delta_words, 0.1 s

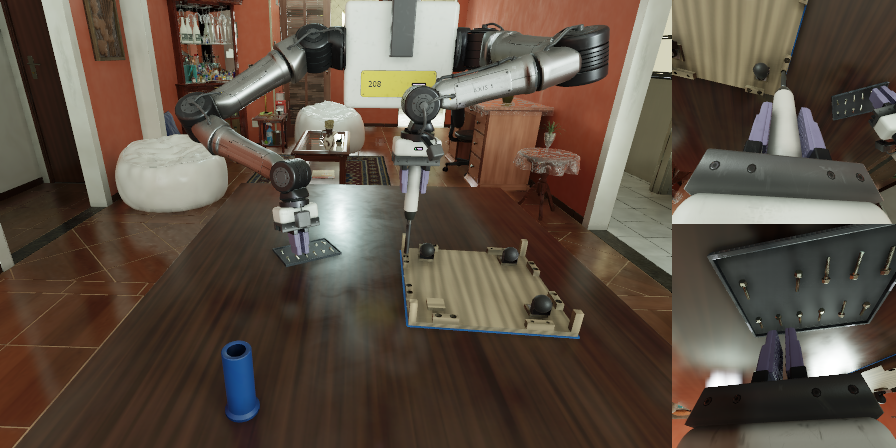R -82 429 871, 11 97 -20, 87 0 49, 8. L 170 269 857, -1 100 -2, -100 -1 1, 30. Base. Camera 466, 0 39 92, 100 -1 0

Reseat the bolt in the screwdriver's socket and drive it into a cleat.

R right 0 open 1 L right 1 down 2 tipaway 0 close 29 B500500500
